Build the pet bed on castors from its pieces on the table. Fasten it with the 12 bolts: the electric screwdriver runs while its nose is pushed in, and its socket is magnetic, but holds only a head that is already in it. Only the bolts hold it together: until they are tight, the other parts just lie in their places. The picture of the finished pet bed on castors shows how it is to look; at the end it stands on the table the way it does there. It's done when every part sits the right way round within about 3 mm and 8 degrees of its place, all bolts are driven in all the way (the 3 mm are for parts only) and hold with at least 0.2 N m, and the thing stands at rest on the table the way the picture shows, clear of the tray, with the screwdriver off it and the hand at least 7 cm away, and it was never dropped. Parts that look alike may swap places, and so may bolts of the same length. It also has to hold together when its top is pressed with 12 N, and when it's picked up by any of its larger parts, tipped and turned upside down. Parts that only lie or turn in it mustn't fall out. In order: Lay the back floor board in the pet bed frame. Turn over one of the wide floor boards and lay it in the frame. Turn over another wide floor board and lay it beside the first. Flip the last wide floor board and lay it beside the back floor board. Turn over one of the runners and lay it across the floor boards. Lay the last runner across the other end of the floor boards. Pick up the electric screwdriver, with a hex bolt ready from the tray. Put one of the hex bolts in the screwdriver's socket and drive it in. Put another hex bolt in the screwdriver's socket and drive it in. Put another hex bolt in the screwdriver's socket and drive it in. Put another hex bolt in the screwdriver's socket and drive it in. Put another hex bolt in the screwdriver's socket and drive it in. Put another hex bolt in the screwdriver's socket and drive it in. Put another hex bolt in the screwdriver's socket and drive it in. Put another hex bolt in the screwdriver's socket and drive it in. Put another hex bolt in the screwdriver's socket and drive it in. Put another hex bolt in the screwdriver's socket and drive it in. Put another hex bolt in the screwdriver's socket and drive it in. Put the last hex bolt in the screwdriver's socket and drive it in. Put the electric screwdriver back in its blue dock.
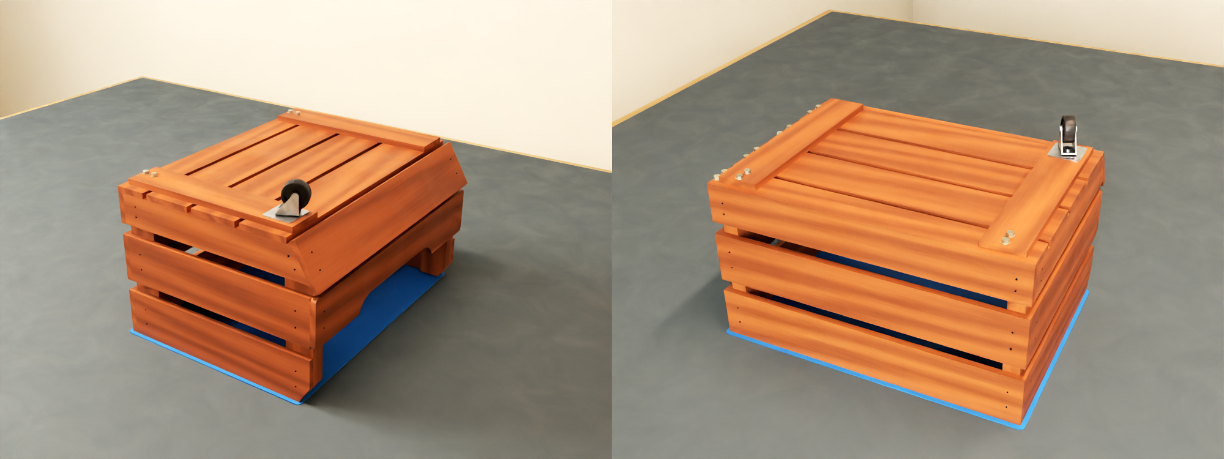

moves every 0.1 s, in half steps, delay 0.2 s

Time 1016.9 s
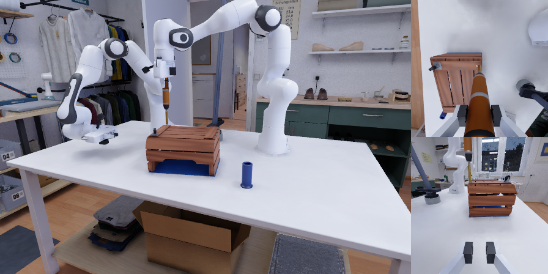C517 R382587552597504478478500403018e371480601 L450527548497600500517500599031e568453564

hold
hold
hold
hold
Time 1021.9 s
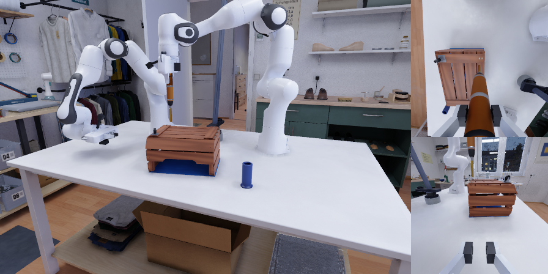C517 R382587552597504478478500402018e371480601 L460520541496600500517500598031e580451567

L585484441
L584486439
L582486437
L582488437
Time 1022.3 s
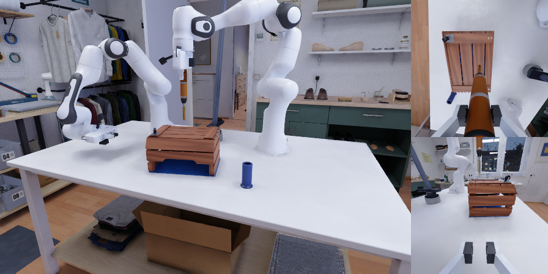C517 R382587552597504478478500402018e371480601 L478516528496600500517500599031e593451570

L580492435
L578496433
L578500429
L576506427
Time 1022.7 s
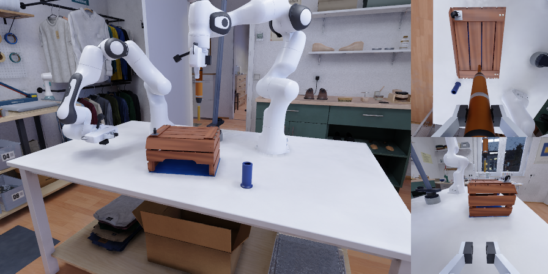C517 R382587552597504478478500402018e371480601 L495515515496600500517500599031e603452573

L574510427
L572516428
L570522424
L566530424
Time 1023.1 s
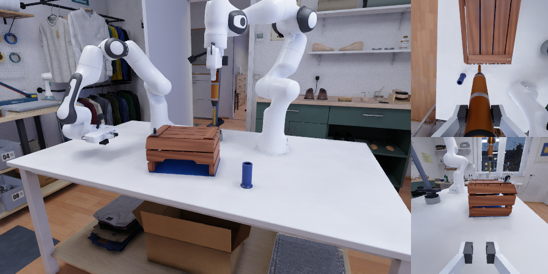C517 R382587552597504478478500403018e371480601 L511517499496600501517500599031e607453574

L564534424
L560538424
L558544424
L552550429
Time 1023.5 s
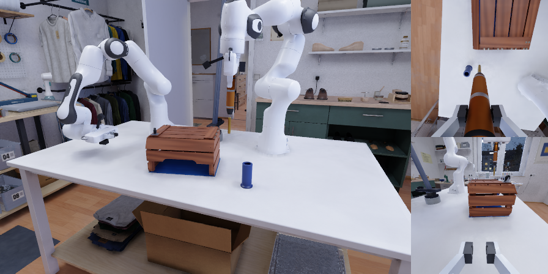C517 R382587552597504478478500403018e371480601 L525523483497600501517500599031e605452571

L546554435
L533548452
L520538471
L507520486
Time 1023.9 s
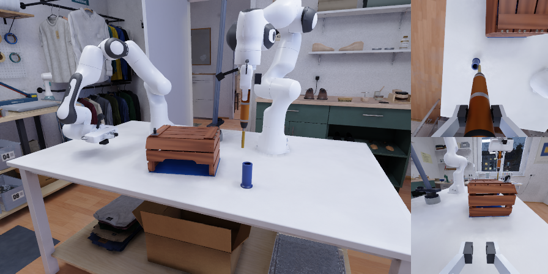C517 R382587552597504478478500403018e371480601 L536534469497600501517500599031e600451565

hold
hold
hold
hold
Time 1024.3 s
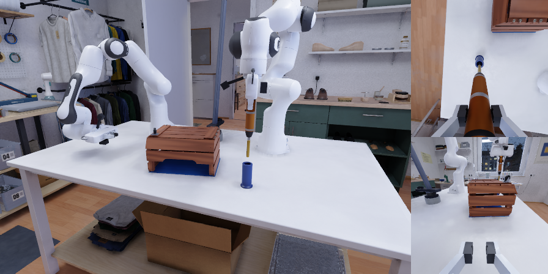C517 R382587552597504478478500403018e371480601 L538538466497600500517500599031e599451564

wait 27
L500502500
L500510500
L502518502
L502522502
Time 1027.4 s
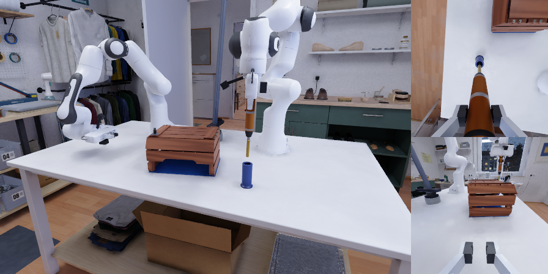C517 R382587552597504478478500403018e371480601 L538539466497600500517500599031e598451564

L502524500
L500524500
L498522500
L498524500
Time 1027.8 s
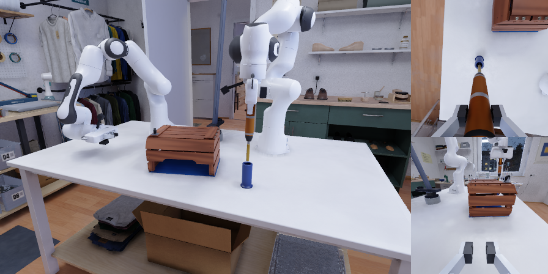C517 R382587552597504478478500403018e371480601 L538544466497600501517500599031e597451562

L500530500
L502540500
L502548500
L500554500
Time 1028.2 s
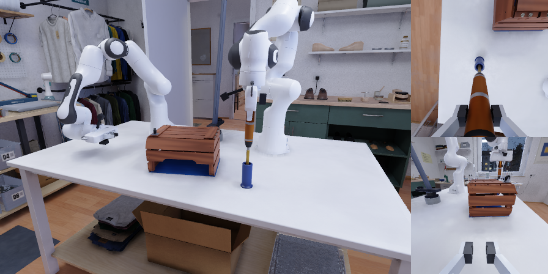C517 R382587552597504478478500403018e371480601 L538550466497600500517500599031e594451560

L500550500
L500540500
L502530502
L500522502
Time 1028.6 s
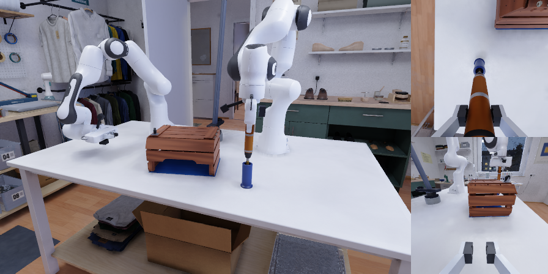C517 R382587552597504478478500402018e371480601 L538561466497600501517500599031e589451556

L500518500
L498514498
L500510500
L500506500
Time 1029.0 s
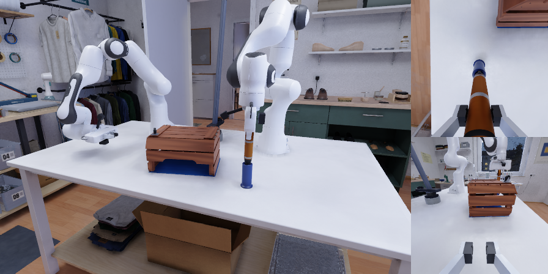C517 R382587552597504478478500403018e371480601 L538567466497600501517500599031e586452553

hold
hold
hold
hold
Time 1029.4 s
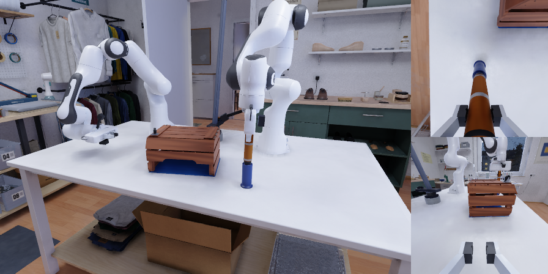C517 R382587552597504478478500403018e371480601 L538568466496600500517500599031e586452553

hold
hold
L502504502500500500529
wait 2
L500502500
hold
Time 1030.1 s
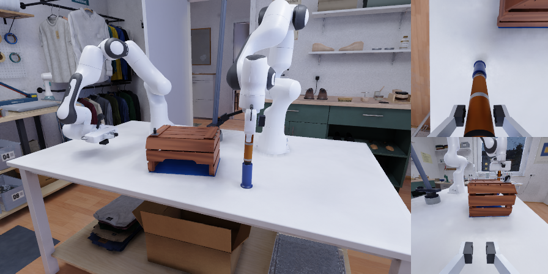C517 R382587552597504478478500403018e371480601 L538568466496600500517501599052e586452553

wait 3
L500500500
L500486500
L500468500
L502442498
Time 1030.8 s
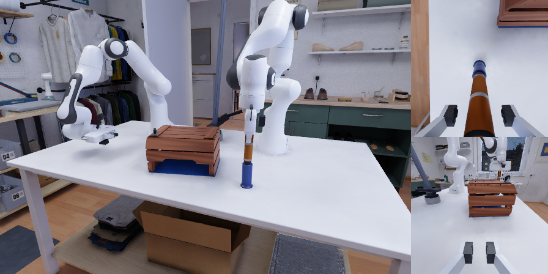C517 R382587552597504478478500403018e371480601 L538567466496600501517500599060e586452554

L502426500
L502418500e546498531
L502422500
L502438500
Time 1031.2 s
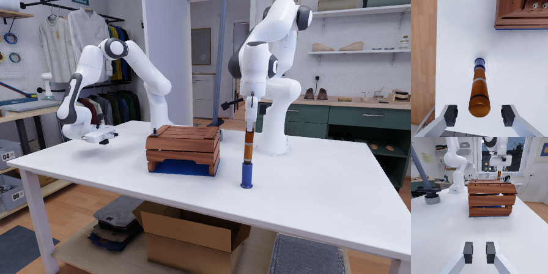C517 R382587552597504478478500403018e371480601 L538553466496600500517501599060e594451560

L500458500
L500482500
L500494500
hold
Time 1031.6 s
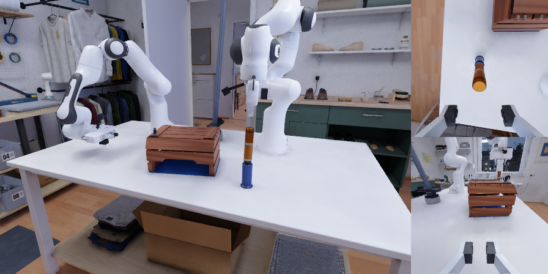C517 R382587552597504478478500403018e371480601 L539543466496600500517501599060e599451563

hold
hold
hold
hold
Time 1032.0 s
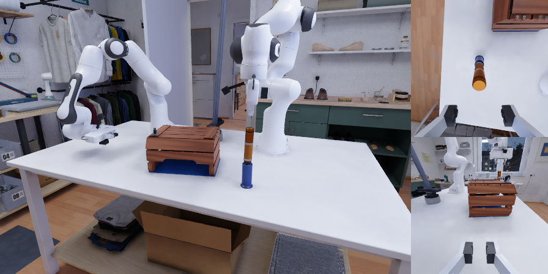C517 R382587552597504478478500403018e371480601 L539543466496600500517500599060e599451563

hold
hold
hold
hold
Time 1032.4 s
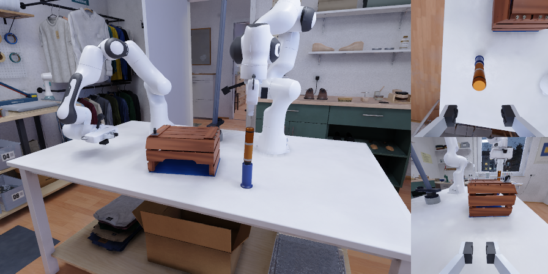C517 R382587552597504478478500403018e371480601 L539543466496600500517500599060e599451563

done
